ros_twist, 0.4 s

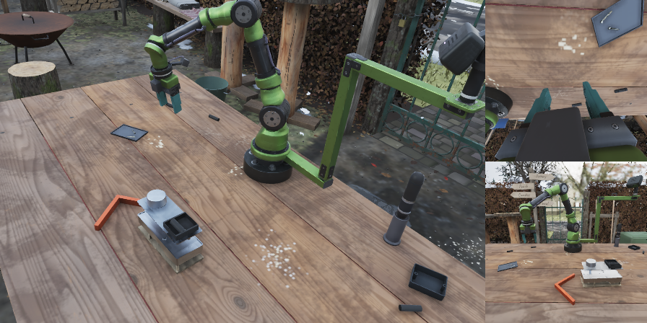R 196 -321 151, -21 -4 -98, 21 -98 0, 64. Camera 760 763 756, -53 -63 -56, -79 60 7

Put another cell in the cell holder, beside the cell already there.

twist: {linear: {x: -0.100, y: -0.199, z: -0.035}, angular: {x: -0.02, y: 0.07, z: 0.05}}
gripper: {position: 0.064}
